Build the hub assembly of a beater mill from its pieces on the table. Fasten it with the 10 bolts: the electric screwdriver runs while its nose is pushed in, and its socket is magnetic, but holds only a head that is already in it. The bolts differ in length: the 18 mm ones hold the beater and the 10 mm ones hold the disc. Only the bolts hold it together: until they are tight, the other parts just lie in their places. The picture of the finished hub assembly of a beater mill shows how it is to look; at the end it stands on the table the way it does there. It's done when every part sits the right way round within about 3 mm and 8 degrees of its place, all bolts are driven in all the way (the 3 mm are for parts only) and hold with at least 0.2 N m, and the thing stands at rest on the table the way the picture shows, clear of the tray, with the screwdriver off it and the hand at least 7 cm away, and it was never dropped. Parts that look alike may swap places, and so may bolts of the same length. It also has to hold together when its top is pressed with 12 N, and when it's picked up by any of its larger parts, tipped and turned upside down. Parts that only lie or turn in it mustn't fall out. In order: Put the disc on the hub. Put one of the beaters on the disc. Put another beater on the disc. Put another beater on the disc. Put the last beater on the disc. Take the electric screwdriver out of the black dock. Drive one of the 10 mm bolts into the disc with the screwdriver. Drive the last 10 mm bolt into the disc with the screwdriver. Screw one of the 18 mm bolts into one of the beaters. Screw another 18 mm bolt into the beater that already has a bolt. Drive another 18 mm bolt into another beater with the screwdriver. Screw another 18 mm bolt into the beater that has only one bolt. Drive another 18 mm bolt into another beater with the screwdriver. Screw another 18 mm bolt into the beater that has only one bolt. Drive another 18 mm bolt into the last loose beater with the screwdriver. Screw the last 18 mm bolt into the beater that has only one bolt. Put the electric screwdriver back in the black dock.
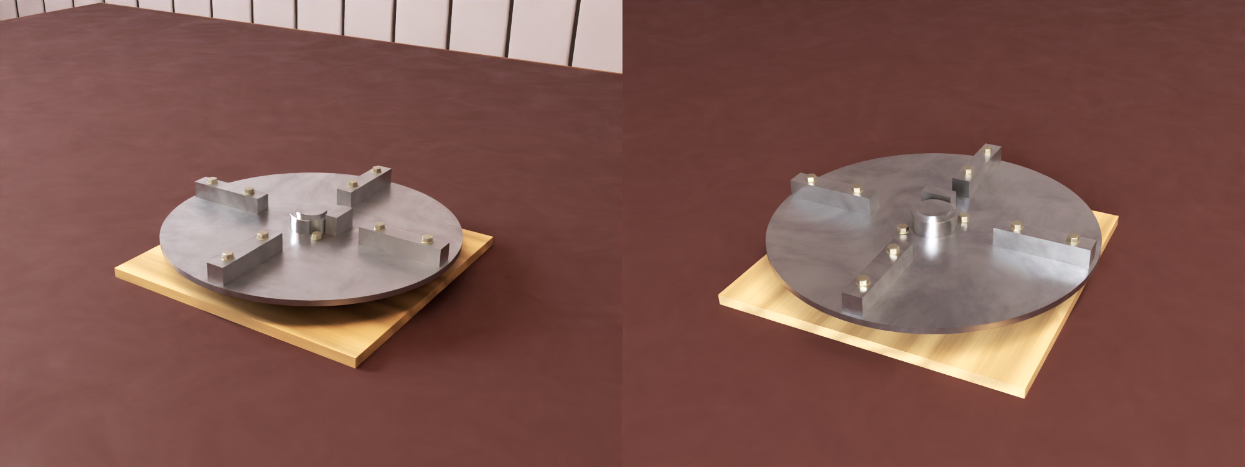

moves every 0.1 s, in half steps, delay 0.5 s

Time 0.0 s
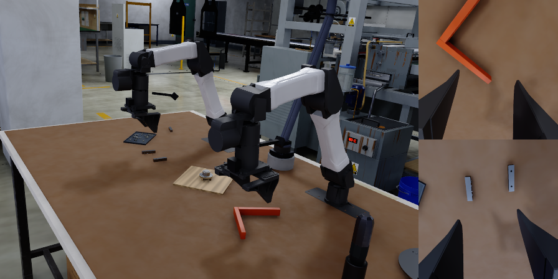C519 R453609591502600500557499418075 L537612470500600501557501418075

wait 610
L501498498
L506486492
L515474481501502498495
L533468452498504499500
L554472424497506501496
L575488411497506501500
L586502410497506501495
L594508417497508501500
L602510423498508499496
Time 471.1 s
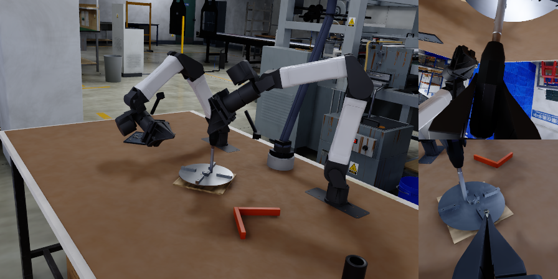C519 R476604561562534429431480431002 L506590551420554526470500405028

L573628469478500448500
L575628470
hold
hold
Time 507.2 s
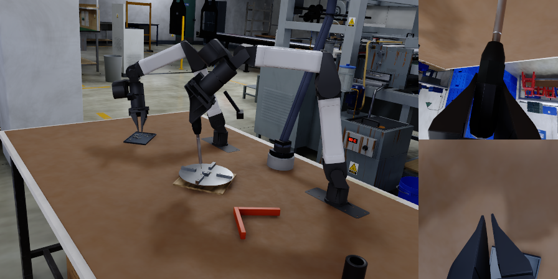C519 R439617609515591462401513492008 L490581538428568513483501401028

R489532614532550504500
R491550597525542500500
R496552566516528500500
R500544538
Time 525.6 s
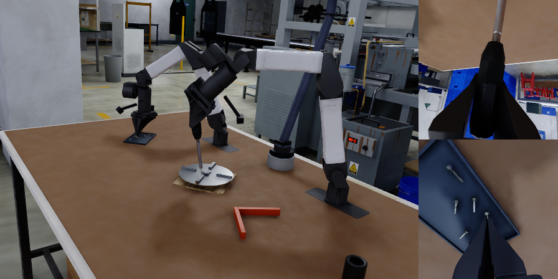C519 R431635650501600499416501554002 L490583537427567513483500402028

hold
hold
hold
hold
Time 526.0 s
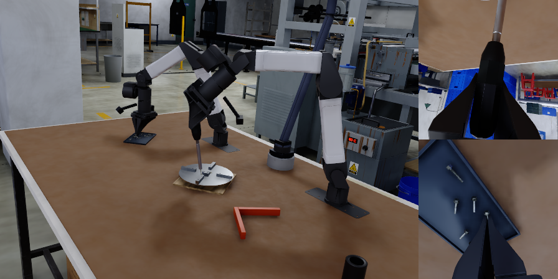C519 R431635650501600499416501554002 L490584537428568513482500402028

hold
hold
hold
hold
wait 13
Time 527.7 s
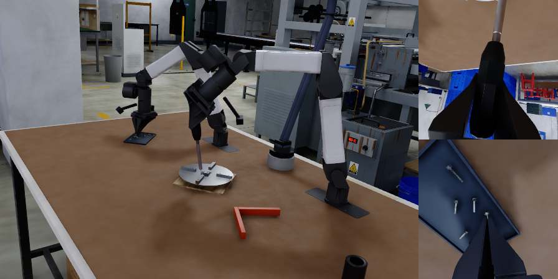C519 R431635650501600499416501554002 L490584537428568513482500402028

hold
hold
hold
hold
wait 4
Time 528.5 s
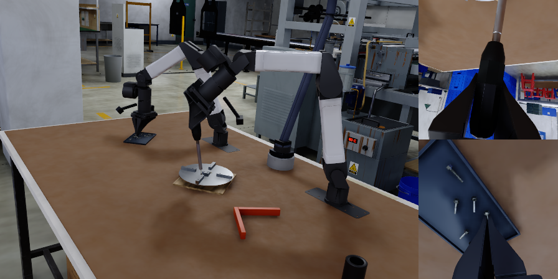C519 R431635650501600499416501554002 L490584537428568513482500402028

hold
hold
hold
hold
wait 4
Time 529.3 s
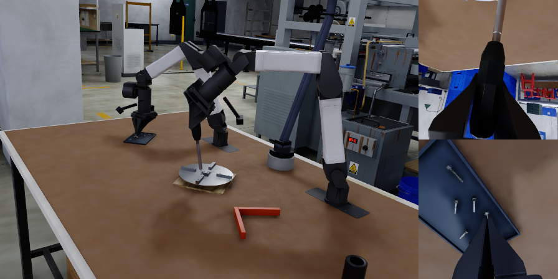C519 R431635650501600499416501554002 L490584537428568513482500402028

hold
hold
hold
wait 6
L485486508
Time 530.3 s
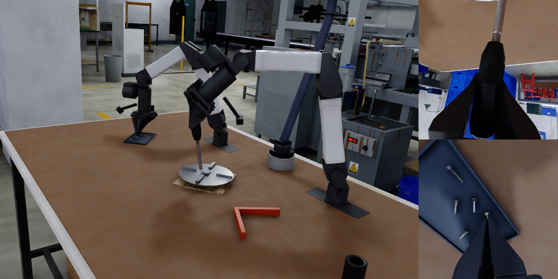C519 R431635650501600499416501554002 L490584537428568513482500402028

L485490508501502507500
L486492509
L486490509501502507500
L486490509
L487490507
L487490507
hold
L487490507
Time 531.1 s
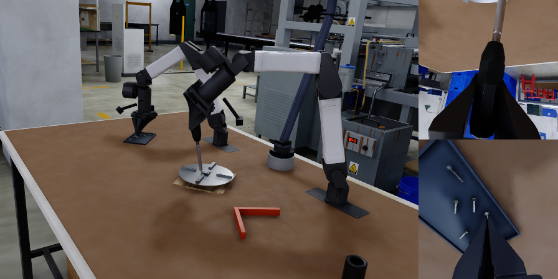C519 R431635650501600499416501554002 L490585538428568513482500402028

hold
L487490507
L488488505
hold
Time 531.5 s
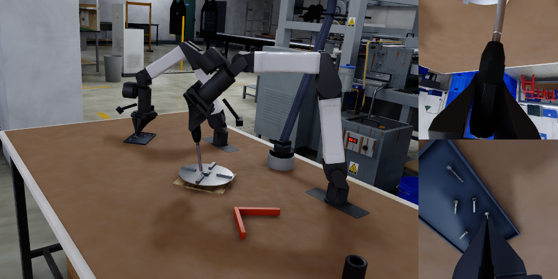C519 R431635650501600499416501554002 L490586538428568513482500402028

hold
hold
hold
hold
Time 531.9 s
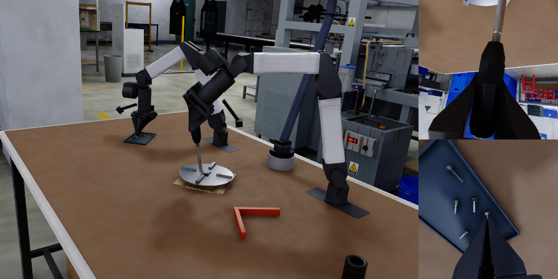C519 R431635650501600499416501554002 L490587538429569513482500402028

hold
hold
hold
hold
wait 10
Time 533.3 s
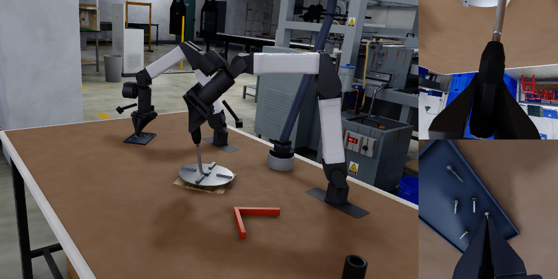C519 R431635650501600499416501554002 L490587538429569513482500402028

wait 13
L495478502501500514500
L505472498502496522500
L516468495505496530500
L523462494505498532500
L522466496505498530500
L519470499504498527500
L513472498504498522500
L508474498
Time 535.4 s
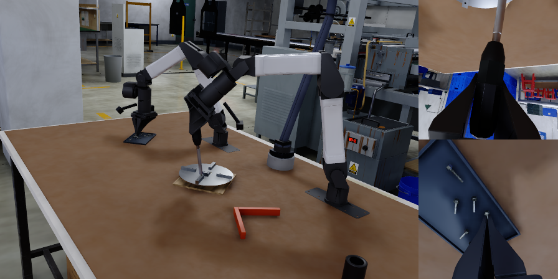C519 R431635650501600499416501554002 L492587538425565513483500401028

L504480500
L504488502502500510500
L507508499499500502500
L514532499498500490500
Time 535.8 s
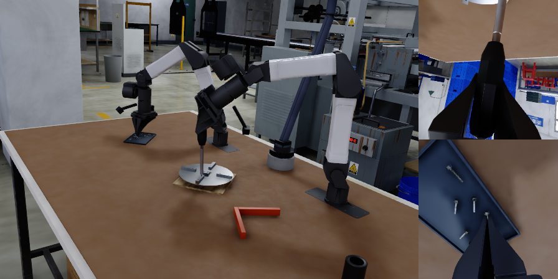C519 R431635650501600499416501554002 L496586537419557514483500401028

L526556498497500480500
L541580495494500469500
L549596492493500462500
L557606492493500458500
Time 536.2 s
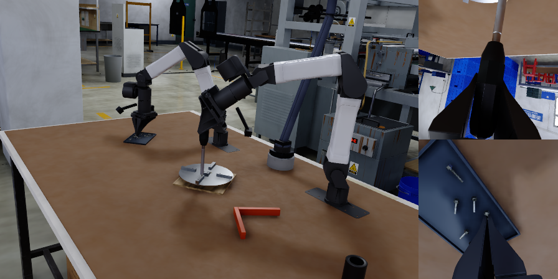C519 R431635650501600499416501554002 L497586537418555514483500401028

L559610491491500457500
L561610492490500454500
L560610489
L561610487
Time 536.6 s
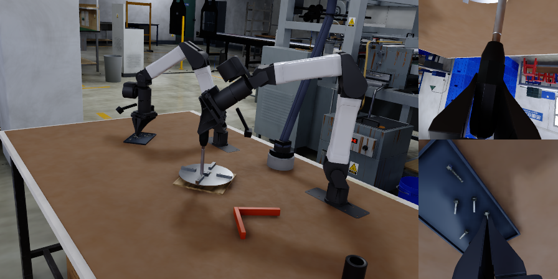C519 R431635650501600499416501554002 L498587537418556514483501401028

L561612487
hold
L562614490
L560610489
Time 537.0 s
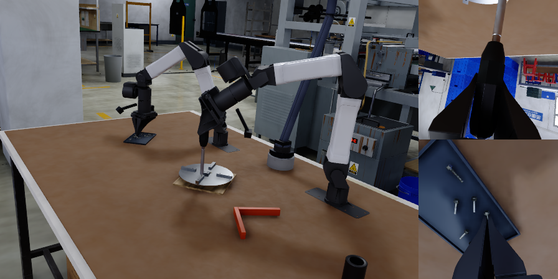C519 R431635650501600499416501554002 L498588537418556514483501401028

L540566492494498472500
L513506498498498495500
L503488499499500502500
L502492501
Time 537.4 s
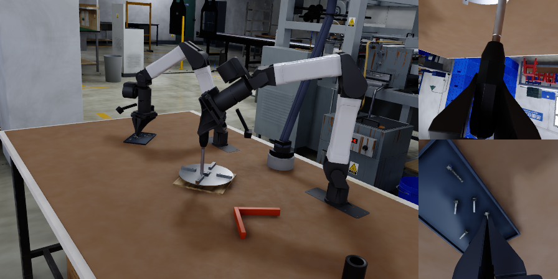C519 R431635650501600499416501554002 L498588537418556515483501401028

L501492503500500500500
hold
L502492501
hold
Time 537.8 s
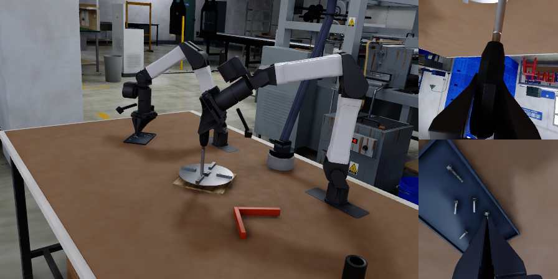C519 R431635650501600499416501554002 L498587537417555514484500401028

hold
hold
hold
hold
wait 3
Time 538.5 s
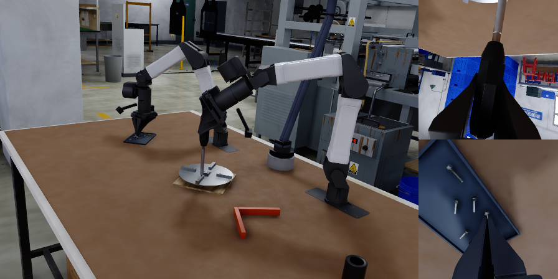C519 R431635650501600499416501554002 L498587537417555514483500401028

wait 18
R503506499 L504504500499500497500
R498480495499498502500 L519544494496500482500
R496450486497496505500 L536584488493500467500
R495422470493488505500 L550614483491502457500
R496408448486478504500 L562634481490502447500
R503432413477464501500 L568640479490500447500
R514464385469454499500 L569642480488498446500
R524482370462448498500 L569642480
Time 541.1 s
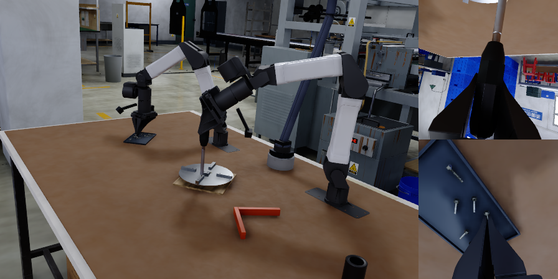C519 R431634650501600498416502554002 L498587536418555514484500401028

R529488368461448497500
R533492370459446496500
R537494372457446495500
R541492377457446495500
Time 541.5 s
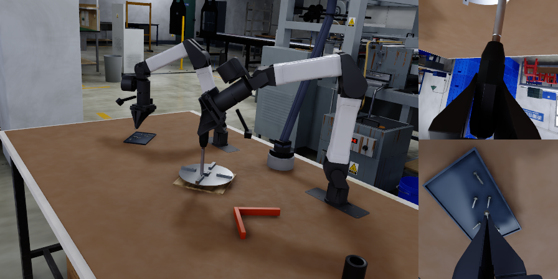C519 R431624640503599489409507541002 L498589536418556515483501402028

R549488379456448497500
R556484378454448498500
R562480379452450497500
R570476386451450494500
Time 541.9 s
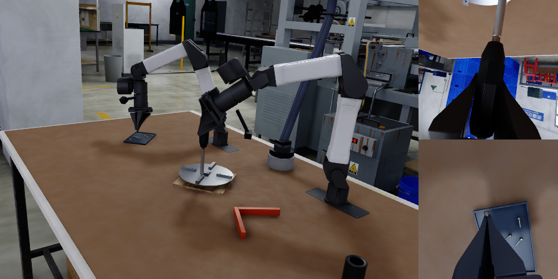C519 R436622618510594469401514509002 L498589536418556515483501401028

R578470392449452493500
R581466398446452494500
R582464401444456495500
R586462403442458494500
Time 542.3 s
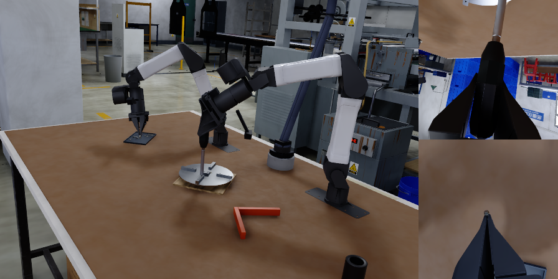C519 R444619597523584451404512475002 L498589536418556515483501401028

R588460407442462494500
R585454421451468494500
R578448439462476495500
R556456462477486492500
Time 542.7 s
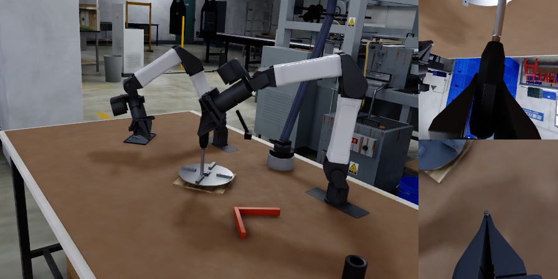C519 R457614579541566437415502447002 L498589536418556515483501401028

R535466480489494494500
R521474491
hold
hold
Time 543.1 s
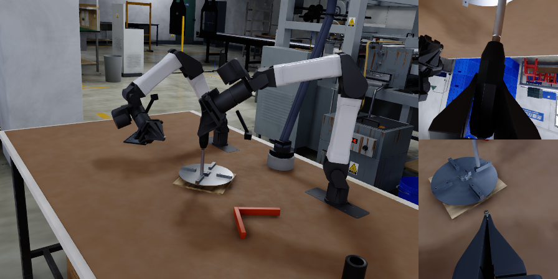C519 R471607564556544430429482432002 L498589536418556515483501401028

R505488498
hold
hold
hold
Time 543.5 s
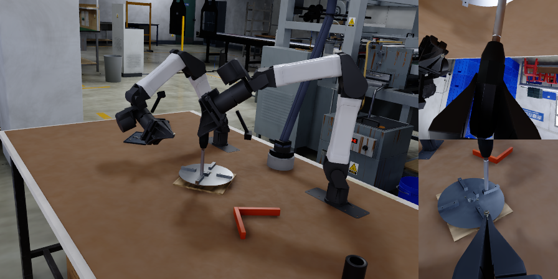C519 R476603561560539430431480430002 L498589536418556515483501401028

hold
hold
hold
hold
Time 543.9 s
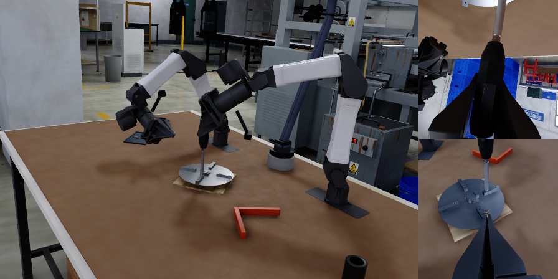C519 R476603561560539430431480430002 L498590536418556515483501401028

hold
hold
hold
hold
